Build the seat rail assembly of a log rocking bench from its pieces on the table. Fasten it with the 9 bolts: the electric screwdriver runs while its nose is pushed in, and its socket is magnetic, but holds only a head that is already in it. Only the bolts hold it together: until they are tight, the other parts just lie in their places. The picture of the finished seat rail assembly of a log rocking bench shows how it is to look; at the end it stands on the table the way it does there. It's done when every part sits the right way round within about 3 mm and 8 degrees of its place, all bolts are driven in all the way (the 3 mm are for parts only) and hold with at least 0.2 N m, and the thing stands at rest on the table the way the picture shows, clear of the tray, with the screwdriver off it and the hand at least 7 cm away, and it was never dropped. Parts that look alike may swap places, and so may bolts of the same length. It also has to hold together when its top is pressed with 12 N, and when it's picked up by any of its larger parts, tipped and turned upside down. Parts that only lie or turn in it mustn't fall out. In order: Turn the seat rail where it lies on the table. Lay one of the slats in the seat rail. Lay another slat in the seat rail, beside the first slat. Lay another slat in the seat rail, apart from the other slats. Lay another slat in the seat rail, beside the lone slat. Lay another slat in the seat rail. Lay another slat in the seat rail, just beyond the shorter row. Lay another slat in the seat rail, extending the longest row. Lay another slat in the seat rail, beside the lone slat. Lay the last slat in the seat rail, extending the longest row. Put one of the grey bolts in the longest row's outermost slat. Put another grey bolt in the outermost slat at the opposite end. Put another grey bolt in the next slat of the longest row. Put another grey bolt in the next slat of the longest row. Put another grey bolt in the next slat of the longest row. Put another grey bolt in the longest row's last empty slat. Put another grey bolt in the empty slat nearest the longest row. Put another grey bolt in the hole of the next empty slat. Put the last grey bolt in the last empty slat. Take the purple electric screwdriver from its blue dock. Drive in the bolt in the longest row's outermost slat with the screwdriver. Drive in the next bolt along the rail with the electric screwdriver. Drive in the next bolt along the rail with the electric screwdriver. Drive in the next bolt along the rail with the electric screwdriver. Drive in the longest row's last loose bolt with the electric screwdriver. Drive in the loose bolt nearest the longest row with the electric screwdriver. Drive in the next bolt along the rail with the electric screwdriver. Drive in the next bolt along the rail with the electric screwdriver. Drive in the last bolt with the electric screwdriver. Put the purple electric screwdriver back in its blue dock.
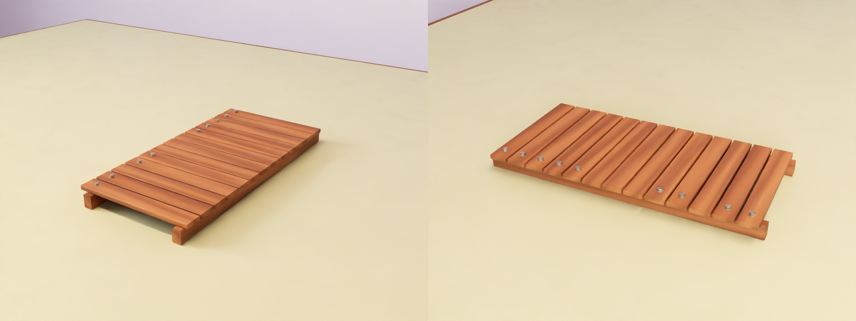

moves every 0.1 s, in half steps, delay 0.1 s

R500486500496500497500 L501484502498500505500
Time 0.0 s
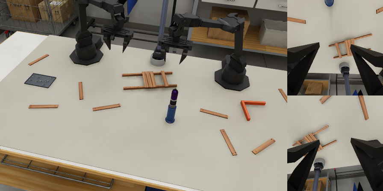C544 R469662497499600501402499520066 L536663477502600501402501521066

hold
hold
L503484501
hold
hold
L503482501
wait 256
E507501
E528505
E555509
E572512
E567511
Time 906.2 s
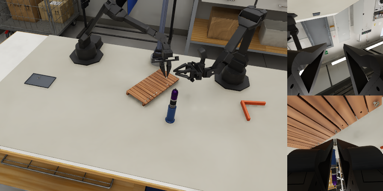C544 R538708504517582445597496525006 L539675475401499487513475404035

R536506502494480501500
R522508502496488500500
R514506501
R510498499
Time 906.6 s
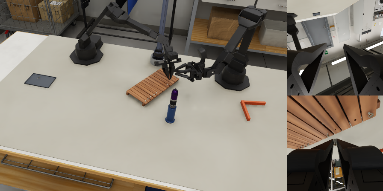C544 R542712505520581445594500535006 L539675475401499487513475404035

hold
hold
hold
hold
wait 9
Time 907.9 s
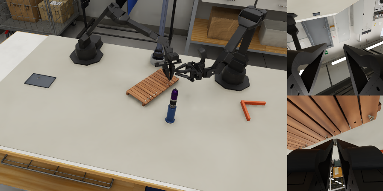C544 R542713505521581445593500536006 L539675475401499487513475404035

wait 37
R504488502
R504490502498500498500
R502492504
R503494506
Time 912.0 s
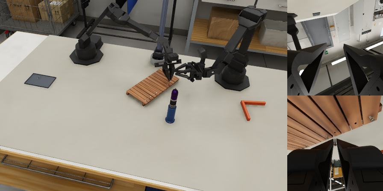C544 R542713505521581445594500535006 L539675475401499487513475404035

R503498508
R505500508
R507502505498498498500
R506504503
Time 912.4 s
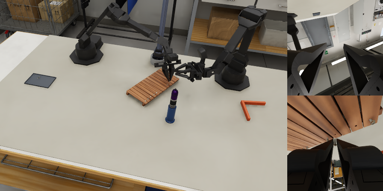C544 R542715505520581445594500535006 L539675475401499487513475404035

R504504502
R504502502
R504500502
hold
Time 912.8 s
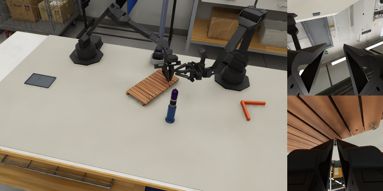C544 R542717506520581445594501535006 L539675475401499487513475404035

hold
hold
hold
hold
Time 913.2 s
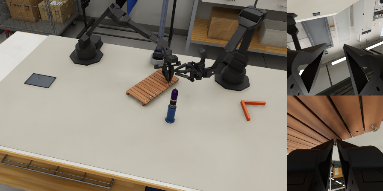C544 R542717506520581445594501535006 L539675475401499487513475404035

hold
hold
hold
hold
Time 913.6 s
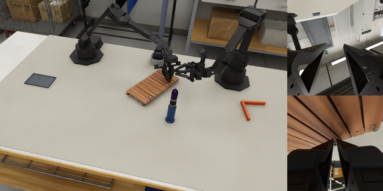C544 R542717506520581445594501535006 L539675475401499487513475404035

hold
hold
hold
hold
